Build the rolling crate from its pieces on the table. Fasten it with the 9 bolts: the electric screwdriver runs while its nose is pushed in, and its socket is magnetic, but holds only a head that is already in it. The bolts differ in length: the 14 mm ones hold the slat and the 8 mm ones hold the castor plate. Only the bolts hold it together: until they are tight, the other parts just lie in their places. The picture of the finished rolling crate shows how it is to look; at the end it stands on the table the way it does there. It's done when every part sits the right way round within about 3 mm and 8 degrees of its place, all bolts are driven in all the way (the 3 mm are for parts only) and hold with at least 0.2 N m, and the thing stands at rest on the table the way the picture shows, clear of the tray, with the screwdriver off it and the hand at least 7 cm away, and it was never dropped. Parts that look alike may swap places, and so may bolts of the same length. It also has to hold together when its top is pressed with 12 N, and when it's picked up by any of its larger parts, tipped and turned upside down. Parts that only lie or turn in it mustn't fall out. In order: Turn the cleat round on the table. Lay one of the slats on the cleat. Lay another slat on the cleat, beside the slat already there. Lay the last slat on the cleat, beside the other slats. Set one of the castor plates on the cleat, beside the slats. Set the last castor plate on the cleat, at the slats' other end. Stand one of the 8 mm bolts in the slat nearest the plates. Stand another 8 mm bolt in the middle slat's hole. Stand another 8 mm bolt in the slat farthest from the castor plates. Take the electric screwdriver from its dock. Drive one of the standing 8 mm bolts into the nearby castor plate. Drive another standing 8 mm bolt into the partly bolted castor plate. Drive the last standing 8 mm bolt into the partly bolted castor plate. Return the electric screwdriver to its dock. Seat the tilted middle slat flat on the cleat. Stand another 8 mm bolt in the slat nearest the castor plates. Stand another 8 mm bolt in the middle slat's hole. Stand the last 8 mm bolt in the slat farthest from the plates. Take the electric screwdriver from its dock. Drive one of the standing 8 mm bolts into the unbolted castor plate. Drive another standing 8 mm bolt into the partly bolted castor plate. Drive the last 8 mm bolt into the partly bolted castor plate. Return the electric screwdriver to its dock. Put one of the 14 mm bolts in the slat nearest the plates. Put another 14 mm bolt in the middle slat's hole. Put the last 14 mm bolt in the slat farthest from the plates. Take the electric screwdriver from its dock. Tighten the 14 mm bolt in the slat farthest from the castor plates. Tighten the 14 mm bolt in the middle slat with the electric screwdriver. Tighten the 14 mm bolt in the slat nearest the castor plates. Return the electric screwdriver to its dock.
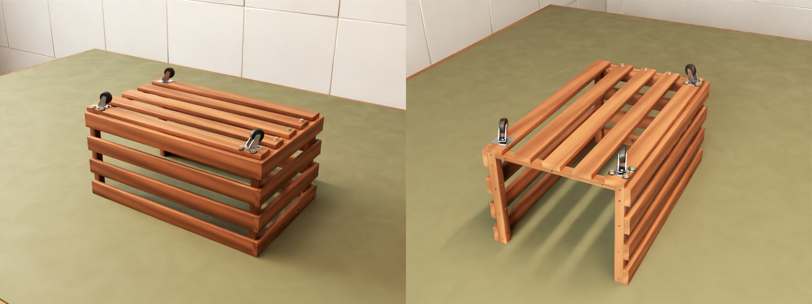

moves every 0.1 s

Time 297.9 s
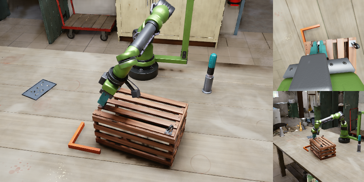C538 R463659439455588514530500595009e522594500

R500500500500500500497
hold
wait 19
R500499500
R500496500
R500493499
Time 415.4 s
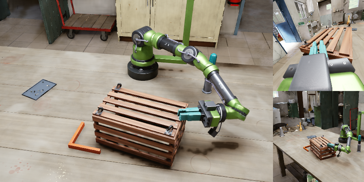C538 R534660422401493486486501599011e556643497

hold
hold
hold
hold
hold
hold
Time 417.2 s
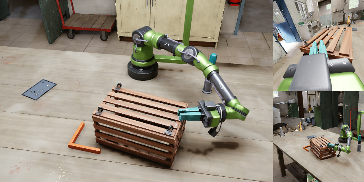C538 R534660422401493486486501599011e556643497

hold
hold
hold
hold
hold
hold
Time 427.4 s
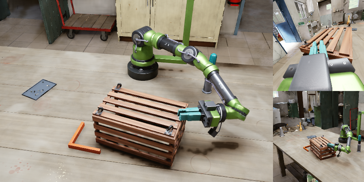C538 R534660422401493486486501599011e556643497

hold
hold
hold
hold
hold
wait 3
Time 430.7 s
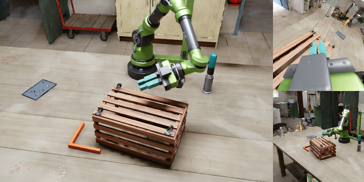C538 R496643444408536485469454583011e530584517

R455504527514495491500
R455505527513494491500
R456505526513494490500
R456506526513494490500
R457507527512493491500
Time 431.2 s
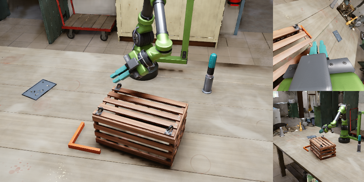C538 R470646458417555487451441564011e512574531

R458507528511493491500
R459508528511493491500
R458509528511492491500
R456511528511491491500
R456513527510491491500
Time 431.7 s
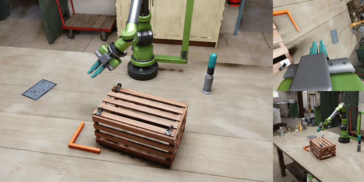C538 R446651474430571489432439542011e502570544

R458514527509491491500
R459513527509490491500
R460513527509490491500
R461514527509490491500
R461516527509489491500
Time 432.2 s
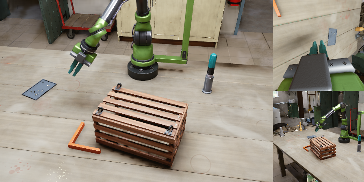C538 R423660489446584493417447517011e498571542

R461516527508488490500
R461516528507488490500
R462516529507488490500
R463517530507487490500
R462518530506486490500
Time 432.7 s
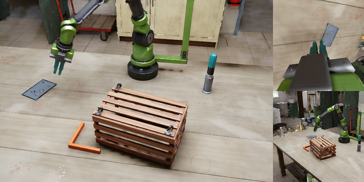C538 R401669505465593496407465491011e483576532

R462520530506486490500
R464523529505486490500
R466525527504486489500
R469526524504486489500
R473527521504487490500e460533499
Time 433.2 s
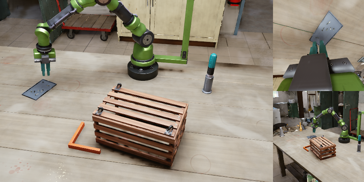C538 R381682520487599499408487464011e457589531

R478527518503488491500e466534495
R484526515502489492500e473532494
R490524510501492495500e481526494
R494520506500496497500
R497514502500498499500
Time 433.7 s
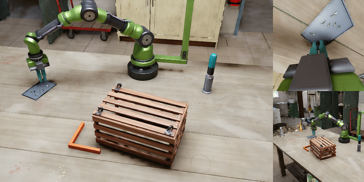C538 R373696526501600501414501449011e443605529

R499509500
R500504499
hold
R500500500
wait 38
R500500500500501500500
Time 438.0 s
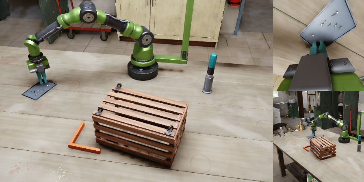C538 R373698527500600501414501448011e443606529

R500501500
R500502499500502500500
R500503499500503500500
R500504500
R500505500e499504496
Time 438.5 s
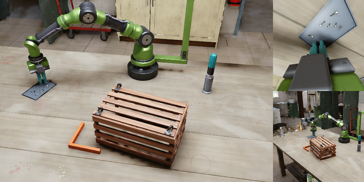C538 R373700526500600501413501451011e442607528

R500505499
R500503499
hold
R500502500500500500497
hold
R500502500500500500497
hold
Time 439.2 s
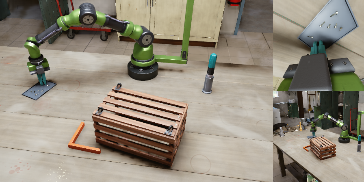C538 R373701526500600501413500451007e442608527

R501502500500500500497
hold
hold
hold
hold
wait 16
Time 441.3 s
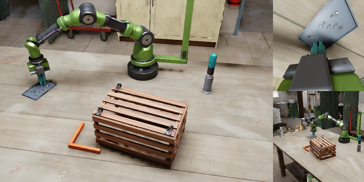C538 R373701526500600500413500451006e442607527

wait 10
R501501500
R501498501
R501493500
R501484499500501500500
R504477497500503501500
R508470494501506503500
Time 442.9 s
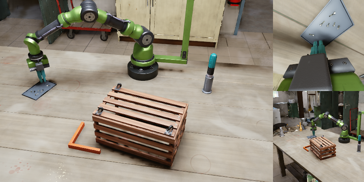C538 R374694526499600501412500453006e445604527

R513464490500510505500
R520462484500513506500
R525463478500514507500
R530468475499515508500
R533472474498515508500
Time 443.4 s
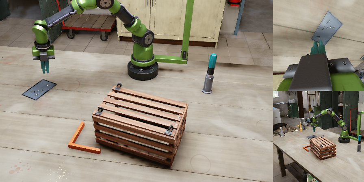C538 R386675516486599502404487475006e465587524

R535475472498515507500
R537478471498515507500e545482498
R539480471498514507500
R539481471497514507500
R539483472497514507500
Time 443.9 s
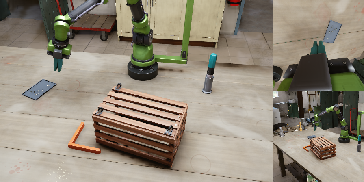C538 R407662500472596502404471503006e490576526

R540486472496514507500
R541488472496514507500
R541488472496513507500
R540488472495513507500
R540489473494513507500
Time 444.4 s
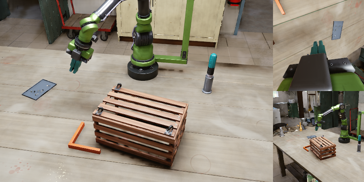C538 R429655485458591503414459529006e503572535

R542489473494513507500
R543489474494513507500
R542490474494512507500e516501497
R542491475494512507500
R543492475493512507500
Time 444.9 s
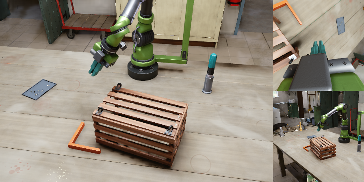C538 R453649471446584504430453553006e511572536

R544492475493511507500e516504490
R546493476493511507500e514505488
R546494477492511507500e515507486
R545494477492511508500e517509484
R544495477491511508500
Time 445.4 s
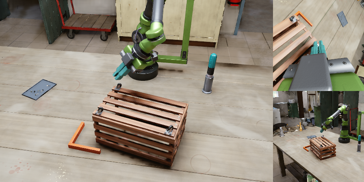C538 R476645459436577504448454572006e520576529

R543496477491511508500e524514480
R545498477491510508500e522516479
R544500477490510508500
R544501478489510508500e526524477
R545502479489510509500e524527476
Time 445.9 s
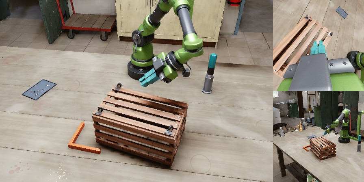C538 R504643446425566504474465590006e534586517

R545503480489510509500
R544505481488510509500
R543508482488509509500
R539509483488508509500
R533511486488508509500
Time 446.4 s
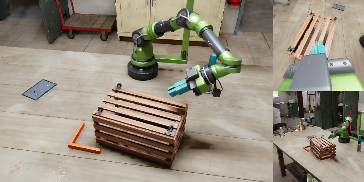C538 R528646436415553506497484599006e549608505

R526514489488507508500
R520517491490505507500
R511520495494503504500
R503520498497502502500
R498513500
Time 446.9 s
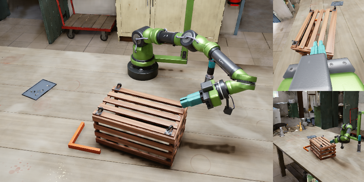C538 R537656432411545506507500600006e553627498

R497507500
R499503500
hold
hold
hold
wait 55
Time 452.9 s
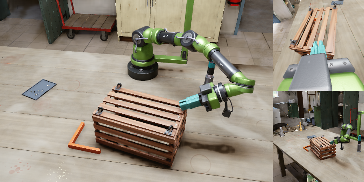C538 R536658432411545506507500600006e554626499

R499502500
R499503499
R500503500
R500502500
R500502500
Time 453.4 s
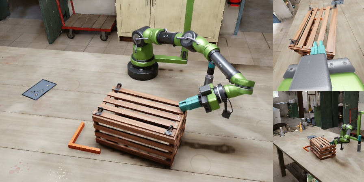C538 R536659432411545506507501600006e554627498

hold
R499502500
hold
R498502500
hold
hold
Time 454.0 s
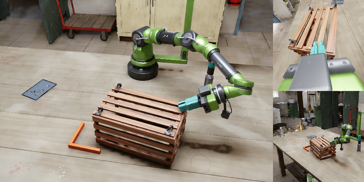C538 R535660432411545506507500600006e554626499

R499501499
hold
R498500500
hold
R499501500
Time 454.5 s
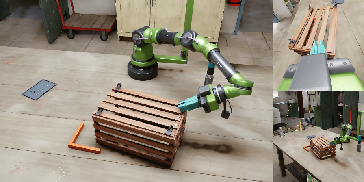C538 R535660432411545506507500600006e554626499

hold
R500501500
hold
hold
hold
hold
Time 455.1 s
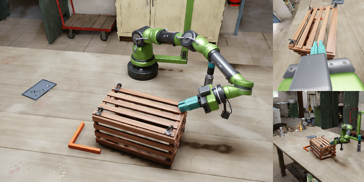C538 R535660432411545506507500600006e554626499

hold
hold
hold
hold
hold
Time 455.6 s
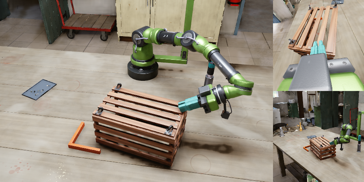C538 R535660432411545506507500600006e554626499

hold
hold
hold
hold
hold
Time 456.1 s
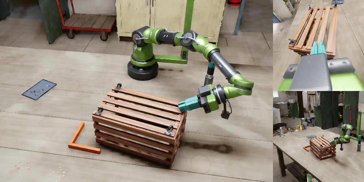C538 R535660432411545506507500600006e554626499

hold
hold
hold
hold
hold
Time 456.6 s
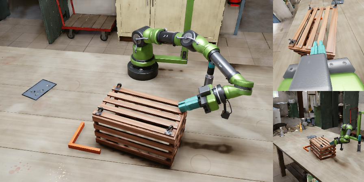C538 R535660432411545506507500600006e554626499

hold
hold
hold
hold
hold
hold
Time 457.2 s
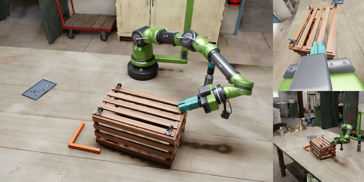C538 R535660432411545506507500600006e554626499

hold
hold
hold
hold
hold
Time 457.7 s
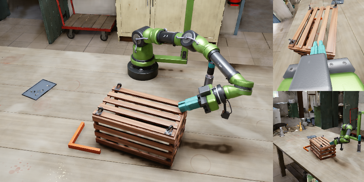C538 R535660432411545506507500600006e554626499

hold
hold
hold
hold
hold
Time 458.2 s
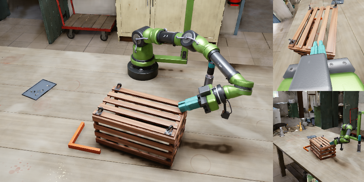C538 R535660432411545506507500600006e554626499

hold
hold
hold
hold
hold
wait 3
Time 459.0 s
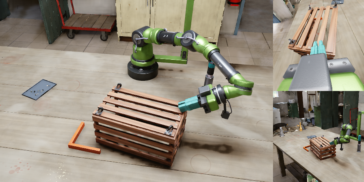C538 R535660432411545506507500600006e554626499

hold
hold
hold
hold
hold
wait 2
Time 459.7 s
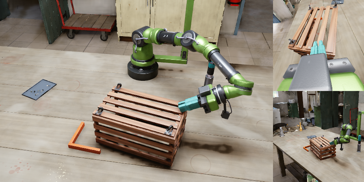C538 R535660432411545506507500600006e554626499

hold
R500501499500500500505
hold
hold
hold
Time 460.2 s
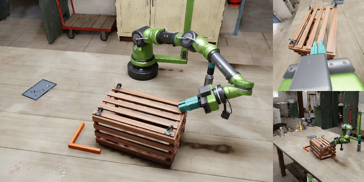C538 R536660432411545506507500600006e554627498

hold
hold
hold
hold
hold
hold
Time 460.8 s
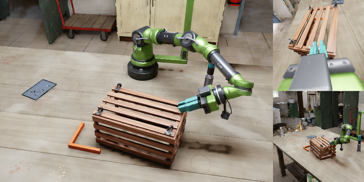C538 R535660432411545506507500600011e553627498

hold
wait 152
R501499500
R505494501
R507489501501499499500
R506486502504498497500
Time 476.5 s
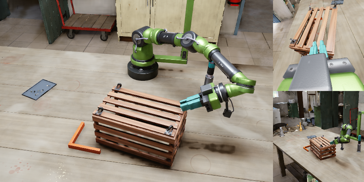C538 R537658432411545506506500600011e554627498

R504484503508496495540
R504484506513493492540
R505484510517490490540
R506482513519488488540
R508481516520486487529
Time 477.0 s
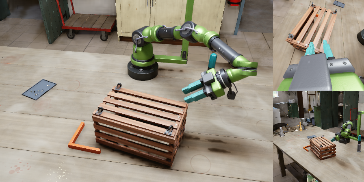C538 R540650436417556506492477597032e552616502

R509480519520485486500
R509480520519484486500
R509481520518483486500e484467515
R510482521518482486500
R510482521517482486500e480473512
